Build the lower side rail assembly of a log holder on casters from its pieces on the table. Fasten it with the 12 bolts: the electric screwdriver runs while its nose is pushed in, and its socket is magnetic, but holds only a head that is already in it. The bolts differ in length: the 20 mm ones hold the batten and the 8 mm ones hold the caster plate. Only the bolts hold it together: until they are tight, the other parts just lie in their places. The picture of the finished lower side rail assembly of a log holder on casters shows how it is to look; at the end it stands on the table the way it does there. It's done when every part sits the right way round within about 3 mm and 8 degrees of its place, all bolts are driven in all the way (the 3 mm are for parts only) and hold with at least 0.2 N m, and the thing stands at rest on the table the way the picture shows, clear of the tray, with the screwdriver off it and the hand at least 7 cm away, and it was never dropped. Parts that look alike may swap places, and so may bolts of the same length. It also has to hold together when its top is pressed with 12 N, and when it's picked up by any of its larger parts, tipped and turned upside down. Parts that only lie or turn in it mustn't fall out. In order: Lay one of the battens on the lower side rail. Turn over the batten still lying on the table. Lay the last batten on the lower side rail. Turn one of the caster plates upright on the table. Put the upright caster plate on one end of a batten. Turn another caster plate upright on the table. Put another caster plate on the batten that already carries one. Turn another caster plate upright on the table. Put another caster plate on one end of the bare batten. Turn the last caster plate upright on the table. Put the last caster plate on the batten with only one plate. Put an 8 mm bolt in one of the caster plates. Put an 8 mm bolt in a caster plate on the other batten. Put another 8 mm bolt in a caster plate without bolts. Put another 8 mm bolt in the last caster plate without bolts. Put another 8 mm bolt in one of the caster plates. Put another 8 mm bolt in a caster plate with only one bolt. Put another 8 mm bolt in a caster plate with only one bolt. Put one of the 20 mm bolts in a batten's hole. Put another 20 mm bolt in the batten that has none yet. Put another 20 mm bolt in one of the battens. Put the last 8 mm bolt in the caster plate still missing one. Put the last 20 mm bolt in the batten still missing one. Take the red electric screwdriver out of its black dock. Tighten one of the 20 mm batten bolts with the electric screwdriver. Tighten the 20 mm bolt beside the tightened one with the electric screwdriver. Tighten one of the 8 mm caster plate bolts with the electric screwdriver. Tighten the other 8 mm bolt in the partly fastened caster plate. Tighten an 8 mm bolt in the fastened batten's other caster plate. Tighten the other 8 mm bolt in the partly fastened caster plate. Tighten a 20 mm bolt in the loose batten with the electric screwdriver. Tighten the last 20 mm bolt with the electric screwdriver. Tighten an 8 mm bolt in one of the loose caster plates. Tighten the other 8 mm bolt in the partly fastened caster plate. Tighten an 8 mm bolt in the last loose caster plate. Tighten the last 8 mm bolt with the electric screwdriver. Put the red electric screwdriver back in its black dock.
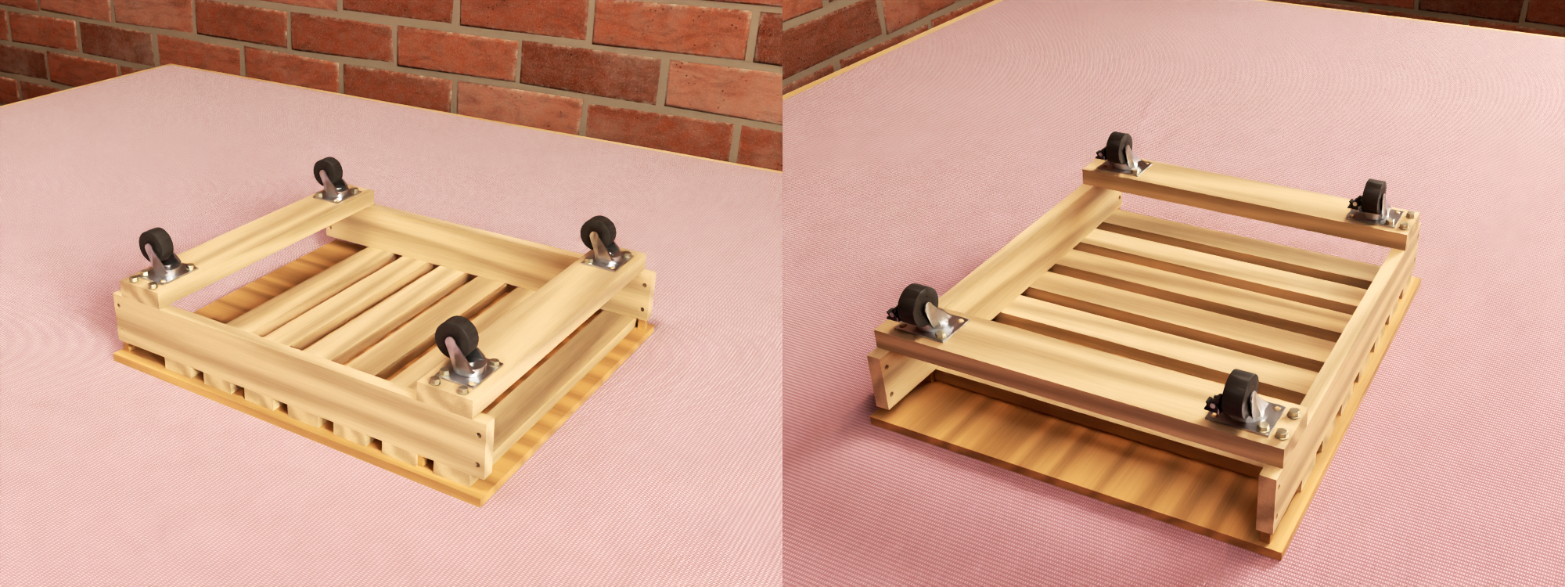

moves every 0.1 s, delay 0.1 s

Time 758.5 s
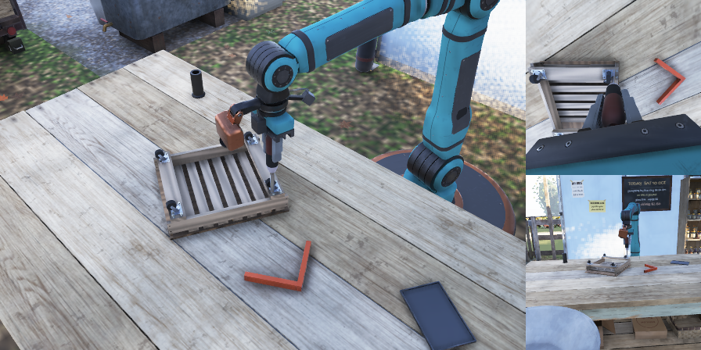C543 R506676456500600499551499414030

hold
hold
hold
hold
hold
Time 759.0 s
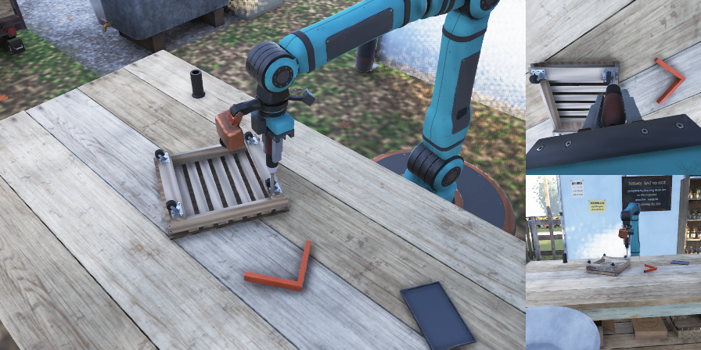C543 R506676456500600500551499414030

hold
hold
hold
hold
R501503501
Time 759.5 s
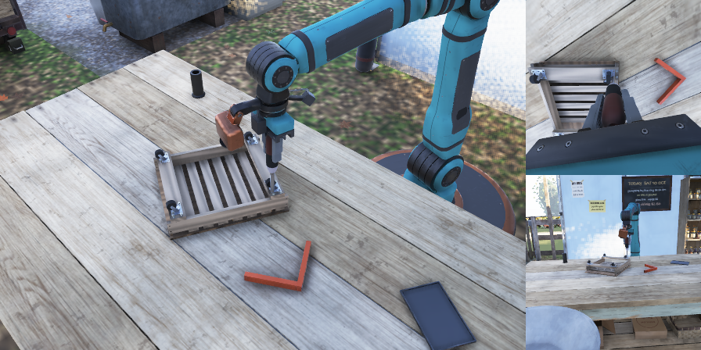C543 R506676456500600500551499414030

hold
hold
hold
hold
hold
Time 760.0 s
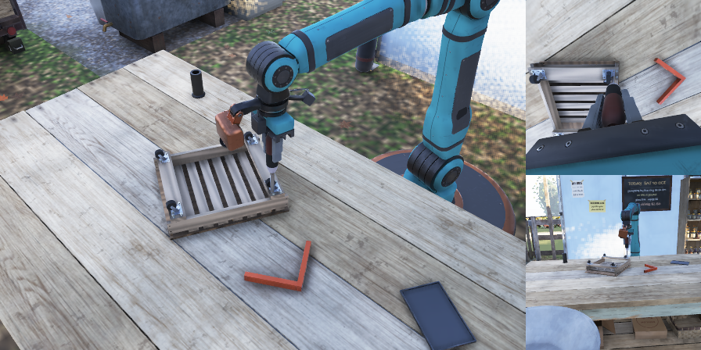C543 R506676456500600499551499414030

hold
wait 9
R501500500
R501497500
R501492500
R501485501
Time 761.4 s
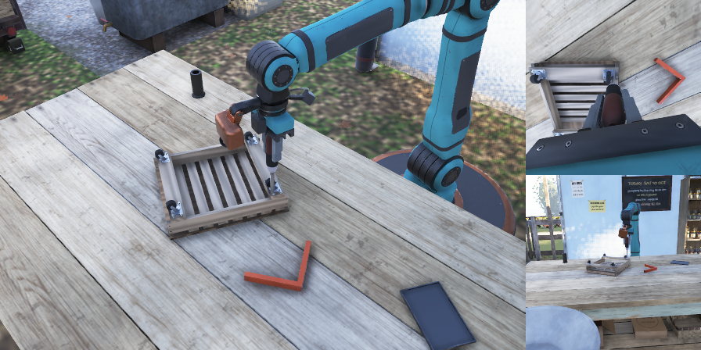C543 R506675456500600500551499414030

R501472502
R502464507
R503473517
R503488525
R503503523
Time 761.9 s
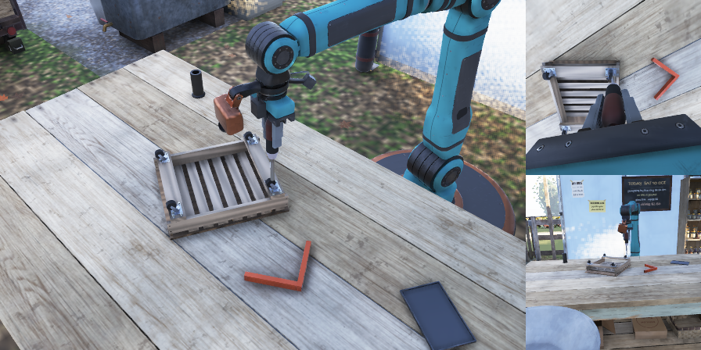C543 R506665460500600499551499414030

R502510513
R501512504
R501510501
R502506500
R502504500
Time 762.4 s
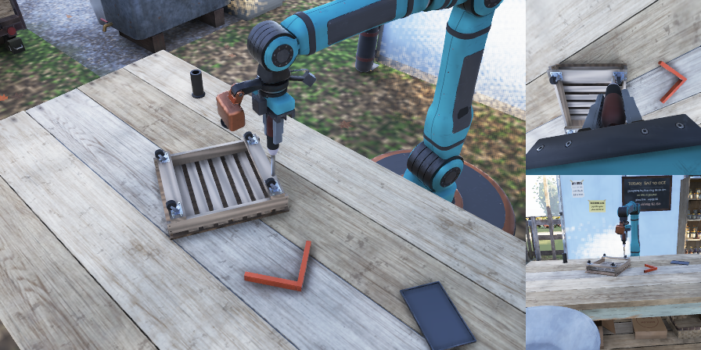C543 R506669464501600500551499414030

R502502500
R501502500
hold
hold
hold
